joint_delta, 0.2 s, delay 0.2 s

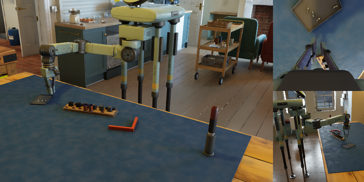R joints 74 92 -82 92 -86 96 -66, 710 -252 91, 2 3 -100, -100 10 -1, 13. Torso joints 610. Base. Camera 1718 994 707, -79 -49 -37, -54 84 2

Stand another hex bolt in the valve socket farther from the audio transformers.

R463513477337485497674500
